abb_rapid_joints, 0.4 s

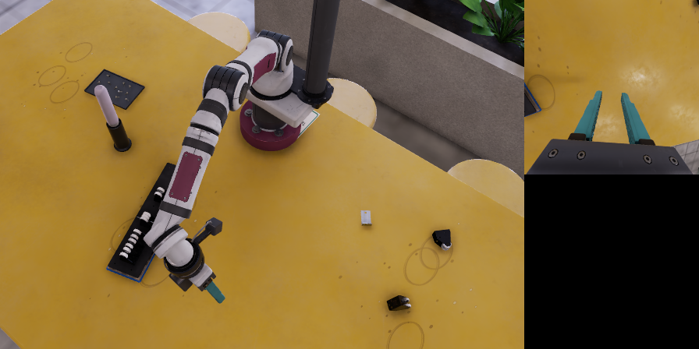R joints -18 54 58 -9 82 -6, 482 218 885, -10 22 -97, 11 97 21, 36. Camera 673 495 1875, -41 -32 -85, -62 79 0
MoveAbsJ [-18.0,54.3,58.5,-8.6,81.9,-5.8], vmax, fine, tool0;
g_MoveTo 35.8;

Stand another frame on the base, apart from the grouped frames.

MoveAbsJ [-26.0,55.3,58.4,-0.8,81.4,9.1], vmax, fine, tool0;
